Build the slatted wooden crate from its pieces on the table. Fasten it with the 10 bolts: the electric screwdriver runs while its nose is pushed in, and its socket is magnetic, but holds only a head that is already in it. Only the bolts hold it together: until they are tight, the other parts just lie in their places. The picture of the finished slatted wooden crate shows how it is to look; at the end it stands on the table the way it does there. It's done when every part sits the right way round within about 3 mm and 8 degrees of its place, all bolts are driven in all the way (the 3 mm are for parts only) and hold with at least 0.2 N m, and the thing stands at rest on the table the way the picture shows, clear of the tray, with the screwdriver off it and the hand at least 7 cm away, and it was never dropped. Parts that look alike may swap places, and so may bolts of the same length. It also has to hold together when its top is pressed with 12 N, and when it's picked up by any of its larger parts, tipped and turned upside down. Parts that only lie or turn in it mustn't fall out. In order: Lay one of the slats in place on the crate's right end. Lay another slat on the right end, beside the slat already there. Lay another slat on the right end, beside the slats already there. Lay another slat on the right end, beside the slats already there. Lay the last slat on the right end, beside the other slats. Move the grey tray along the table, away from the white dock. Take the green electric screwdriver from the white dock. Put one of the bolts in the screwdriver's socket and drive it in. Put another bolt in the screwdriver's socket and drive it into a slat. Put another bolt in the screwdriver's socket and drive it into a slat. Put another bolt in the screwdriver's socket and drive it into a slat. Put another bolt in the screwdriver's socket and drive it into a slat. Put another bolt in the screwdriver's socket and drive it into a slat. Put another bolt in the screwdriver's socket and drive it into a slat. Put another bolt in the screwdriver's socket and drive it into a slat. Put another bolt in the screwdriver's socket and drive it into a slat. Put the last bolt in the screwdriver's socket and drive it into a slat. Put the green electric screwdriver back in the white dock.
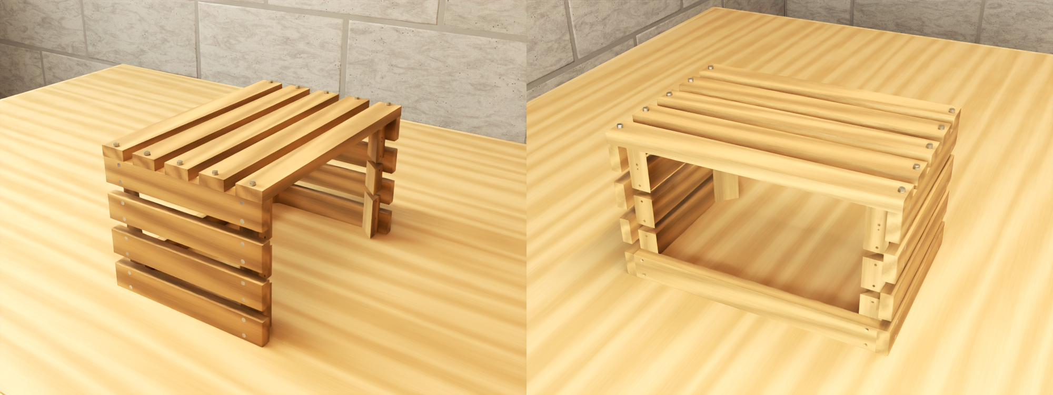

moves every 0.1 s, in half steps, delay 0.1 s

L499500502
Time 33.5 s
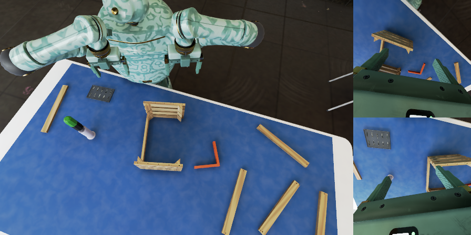C566 R437645362500600501599500512110e370612349 L511639363501600501599499512110e574610385

hold
R499498502
L500498500
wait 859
R499492502e497488507 L500492504
R500476504e494468517 L500476506e500474513
R500460506498500499500e493448525 L500458506498500499500e497452520
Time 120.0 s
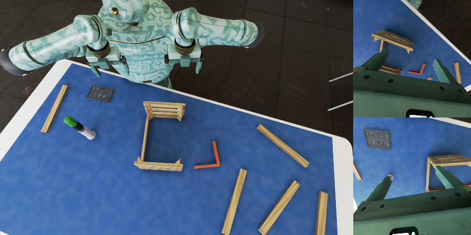C566 R437644362500600501599500512110e370609351 L511637364501600501599499512110e574608386

R500448506e491438529 L498448506e495440524
R499442504e491432531 L499444504e494436523
R500440500e493430530 L500440500e494432523
R501444498e495434526 L501442498e495434519
R501452498e495442519 L501450498e497442514
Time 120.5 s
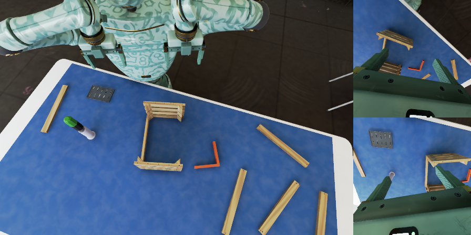C566 R437629363500600501599500512110e368591359 L511623364501600501599499512110e571591393

R499464497500500500500e496454511 L501464498e499456508
R499480497 L500482496
L499496497502500501500e502488501
R501500498 L501500498
R500498500500500500500
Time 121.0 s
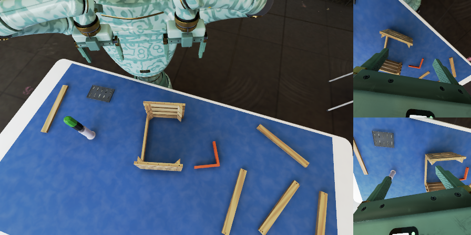C566 R437623362500600501599500512110e367585361 L511616363501600502599499512110e571584394

hold
hold
hold
hold
hold
hold
